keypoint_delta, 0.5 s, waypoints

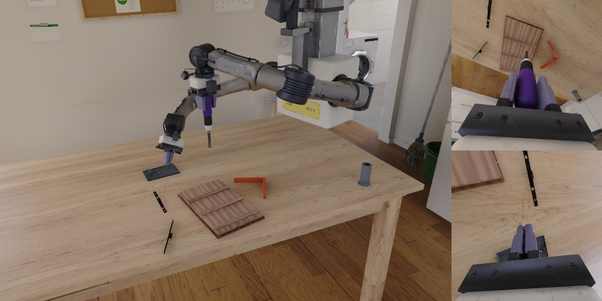R -275 667 1310, -21 80 -56, -84 -44 -32, 2. L -85 390 1199, 0 100 0, 79 0 62, 35. Base. Camera 763, -2 43 90, 100 4 0

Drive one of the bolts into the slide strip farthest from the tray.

R564530510520400411514390420 L500499499474500480526500521 B500500500
